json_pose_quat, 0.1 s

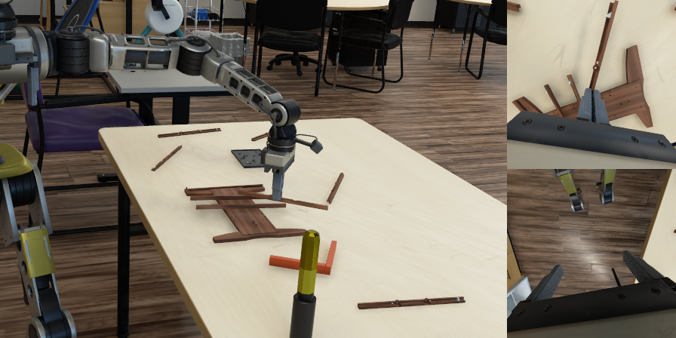R 337 -42 1111, -1 -1 -100, -1 100 -1, 110. L 388 603 822, 0 0 -100, 59 -81 0, 3. Base. Camera 1625 -459 1481, -74 58 -34, 60 80 7
{"right": {"position": [0.337, -0.042, 1.111], "rotation": [0.003, 0.004, -1.000, 0.004], "gripper": 0.110}, "left": {"position": [0.388, 0.603, 0.822], "rotation": [0.000, -0.952, -0.307, 0.000], "gripper": 0.003}, "base": [0.000, 0.000, 0.000]}

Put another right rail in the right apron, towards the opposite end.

{"right": {"position": [0.339, -0.040, 1.110]}, "left": {"position": [0.385, 0.605, 0.822], "rotation": [0.001, -0.952, -0.308, 0.001], "gripper": 0.000}, "base": [0.002, 0.000, 0.008]}
